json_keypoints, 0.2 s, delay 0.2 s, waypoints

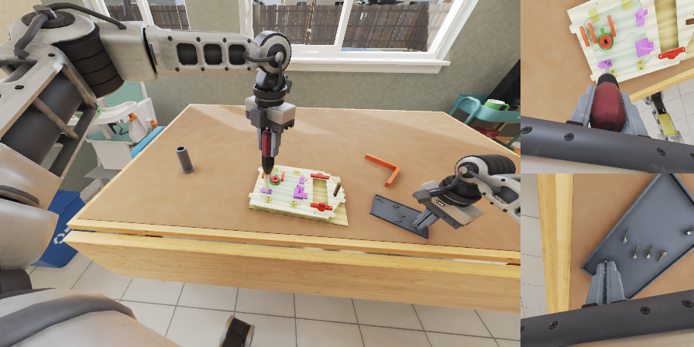R 532 -315 15, 0 0 -100, 79 62 0, 2. L 489 137 201, 1 -1 -100, -42 -91 0, 34. Base. Head 20 42. Camera 118 28 458, 70 25 -67, 34 -94 0
{"right": {"points": [531.4, -315.5, 135.0, 523.2, -322.1, 15.0, 540.4, -308.6, 15.1]}, "left": {"points": [487.5, 138.2, 321.3, 477.5, 112.8, 201.4, 500.2, 161.8, 201.3]}, "base": [0.0, 0.0, 0.000], "head": [0.342, 0.732]}

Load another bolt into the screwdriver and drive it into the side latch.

{"right": {"points": [532.0, -315.7, 146.0, 524.1, -322.1, 26.0, 539.9, -309.5, 26.0]}, "left": {"points": [487.1, 138.7, 317.4, 484.1, 127.9, 197.5, 492.8, 146.4, 197.3]}, "base": [0.0, 0.1, 0.000]}
